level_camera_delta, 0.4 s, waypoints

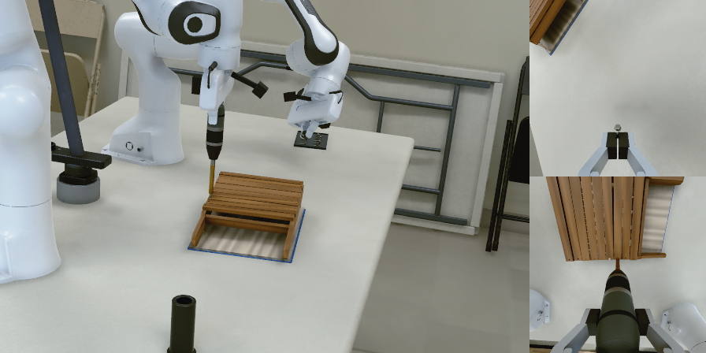R -68 498 1747, 0 100 0, -14 0 -99, 37. L 168 668 2222, -29 76 -58, -52 38 76, 2. Camera 751, 3 34 94, 100 -8 0

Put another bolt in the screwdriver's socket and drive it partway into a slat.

R542453542500500500465 L496482403478482533499
